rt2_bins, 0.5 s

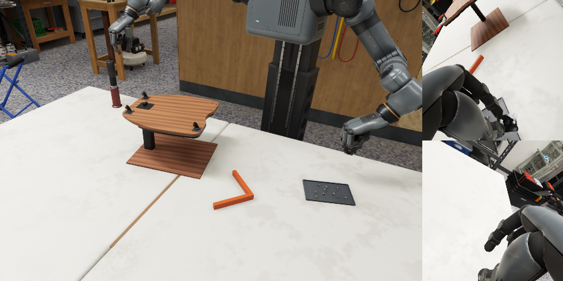R 470 -505 1054, 0 -1 -100, 96 -26 0, 12, tips 17 26 123, 25 67 125, 6 44 75, -13 40 67. L 320 419 896, 0 0 -100, -55 83 0, 0, tips 16 -35 124, 24 -57 125, 6 -44 65, -13 -42 58. Base. Camera 1202 561 1406, -66 -53 -54, -63 77 2

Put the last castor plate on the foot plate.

0 128 128 128 128 128 128 221 128 128 128 128 128 128 128 128 128 128 128 128 169 53 165 128 128 70 254 128 128 128 128 128 128 128 128 128 128 128 128 128 128 128
